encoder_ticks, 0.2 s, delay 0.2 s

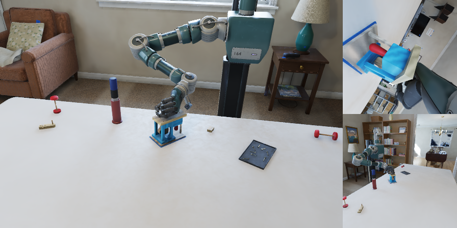R joints 43 73 -76 130 -23 -80 21, 499 -345 117, 48 -85 -23, 87 49 0, 0, tips 18 40 106, 19 52 108, 6 44 70, -10 41 63, -22 40 57. Torso joints 612. Base. Camera 1398 -149 662, -85 -12 -51, -15 99 1
2533,2882,1186,3526,1789,1141,2292,0,18,40,106,19,52,108,6,44,70,-10,41,63,-22,40,57,612,0,0,2048

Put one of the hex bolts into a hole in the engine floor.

2532,2881,1185,3524,1787,1142,2294,0,18,41,105,19,51,107,6,44,70,-10,40,63,-21,40,57,612,0,0,2048
